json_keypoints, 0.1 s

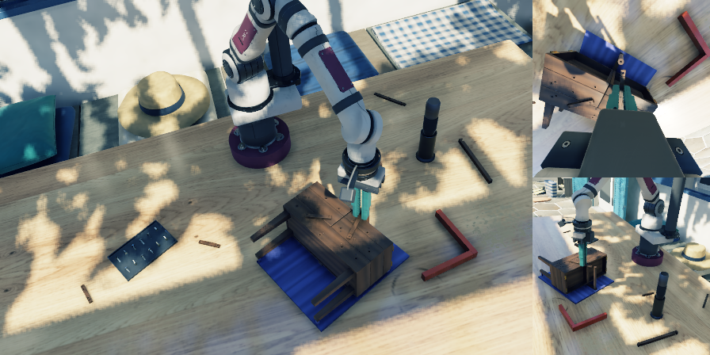R 401 141 130, 0 0 -100, 69 72 0, 7. Camera 971 -83 947, -67 5 -74, 24 96 -14
{"arm": {"points": [401.3, 141.2, 250.4, 391.9, 131.4, 130.4, 410.5, 151.0, 130.4]}}

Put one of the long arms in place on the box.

{"arm": {"points": [401.3, 141.2, 252.4, 394.2, 134.0, 132.4, 408.2, 148.4, 132.4]}}
